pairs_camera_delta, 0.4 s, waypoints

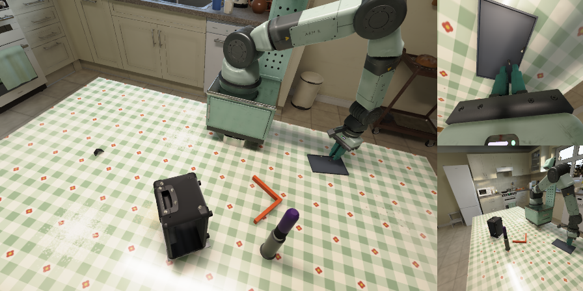R 483 40 900, -9 71 70, -39 -67 63, 12. Camera 651, 9 -71 -70

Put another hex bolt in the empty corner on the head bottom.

position x=-27 y=+17 z=+1
